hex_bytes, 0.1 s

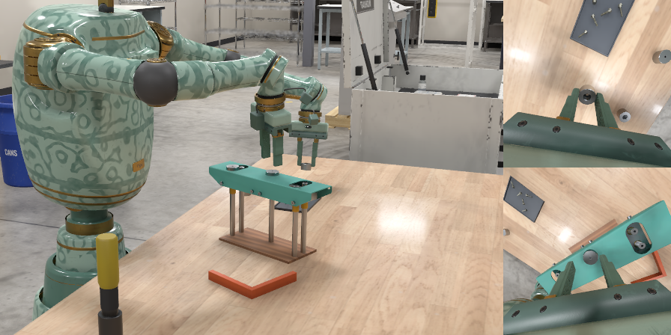R 51 420 1646, 5 99 15, 46 11 -88, 46. L 170 557 2120, -5 99 -15, -98 -3 19, 30. Base. Camera 635, 0 26 97, 100 -1 0

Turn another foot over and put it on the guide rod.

8047DC78C9449128FE94492A83F7BB7C18D5727FF2800800800
